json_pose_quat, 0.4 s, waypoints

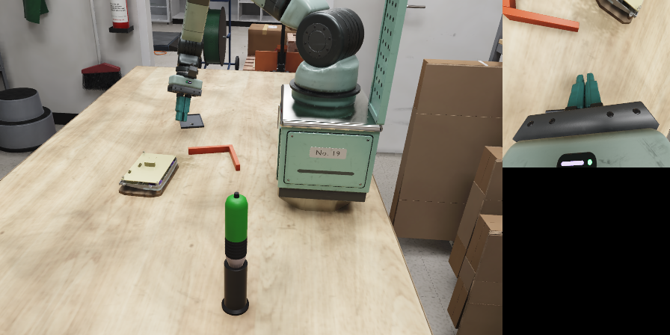R 401 -277 72, 7 45 -89, 82 48 31, 6. Camera 110 936 563, 5 -88 -47, -100 -7 3
{"arm": {"position": [0.401, -0.277, 0.072], "rotation": [0.076, -0.462, -0.856, -0.221], "gripper": 0.006}}

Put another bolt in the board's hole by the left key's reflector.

{"arm": {"position": [0.396, -0.166, 0.084], "rotation": [0.270, -0.498, -0.738, -0.366], "gripper": 0.000}}
